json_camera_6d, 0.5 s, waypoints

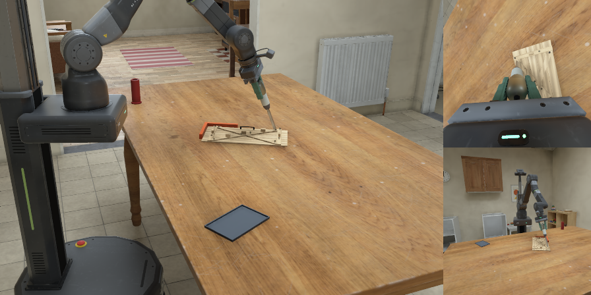R 144 -200 1732, 36 79 50, -27 60 -75, 34. Base. Camera 1420, 0 -92 -39
{"arm": {"position": [0.144, -0.200, 1.732], "rotation": [0.891, -0.136, -0.432, -0.273, 0.602, -0.751], "gripper": 0.034}, "base": [0.000, 0.000, 0.000]}

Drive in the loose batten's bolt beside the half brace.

{"arm": {"position": [0.170, -0.223, 1.730], "rotation": [0.920, -0.060, -0.386, -0.298, 0.534, -0.792], "gripper": 0.001}, "base": [0.000, 0.000, 0.000]}
